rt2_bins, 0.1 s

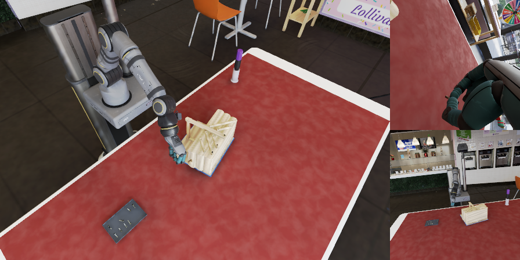R 581 -90 199, -4 -32 -95, 99 -11 -1, 0, tips 15 33 90, 16 44 91, 6 36 59. Base. Camera 921 -368 946, -41 46 -79, 74 67 1

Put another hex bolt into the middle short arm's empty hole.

0 130 145 129 121 126 141 254 128 128 128 128 128 128 128 128 128 128 128 128
